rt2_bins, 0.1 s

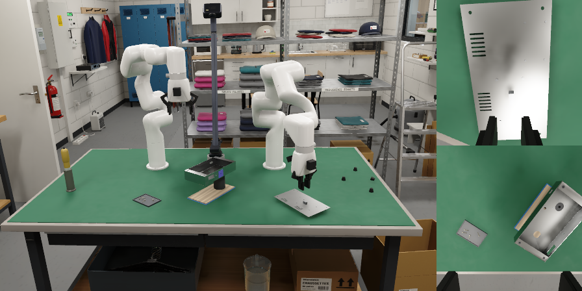R 373 -118 394, 0 0 -100, 0 100 0, 89. L 549 425 117, -4 4 -100, -53 85 5, 24. Camera 2058 201 797, -94 -8 -32, -8 100 -3

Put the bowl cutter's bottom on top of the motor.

0 128 128 128 128 128 128 0 128 129 118 129 128 131 187
